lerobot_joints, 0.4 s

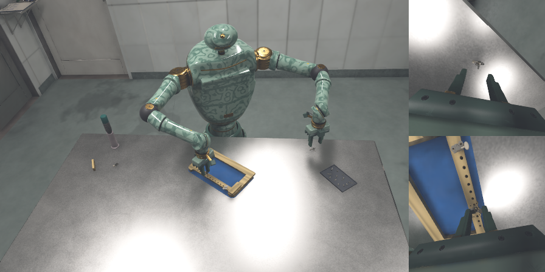R joints 104 45 -109 96 -116 87 -6, 532 -247 60, -1 0 -100, 53 -85 -1, 24. L joints 88 55 -84 89 -129 100 4, 548 346 65, 0 0 -100, -3 100 0, 46. Torso joints 238. Base. Camera 1630 -417 1282, -74 13 -66, 26 96 -11
{"right_j1.pos": 104.2, "right_j2.pos": 45.1, "right_j3.pos": -108.5, "right_j4.pos": 96.3, "right_j5.pos": -115.6, "right_j6.pos": 86.9, "right_j7.pos": -6.3, "right_grip.pos": 22, "left_j1.pos": 88.0, "left_j2.pos": 55.0, "left_j3.pos": -84.1, "left_j4.pos": 88.7, "left_j5.pos": -128.9, "left_j6.pos": 100.5, "left_j7.pos": 4.1, "left_grip.pos": 42, "t1.pos": 238.3, "forward.pos": 0.0, "left.pos": 0.0, "turn_left.pos": 0.0}

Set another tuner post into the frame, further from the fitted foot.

{"right_j1.pos": 104.2, "right_j2.pos": 45.1, "right_j3.pos": -108.5, "right_j4.pos": 96.3, "right_j5.pos": -115.6, "right_j6.pos": 86.9, "right_j7.pos": -6.3, "right_grip.pos": 0, "left_j1.pos": 87.6, "left_j2.pos": 54.7, "left_j3.pos": -83.7, "left_j4.pos": 87.2, "left_j5.pos": -129.8, "left_j6.pos": 101.2, "left_j7.pos": 8.8, "left_grip.pos": 42, "t1.pos": 238.4, "forward.pos": 0.0, "left.pos": 0.2, "turn_left.pos": 0.0}
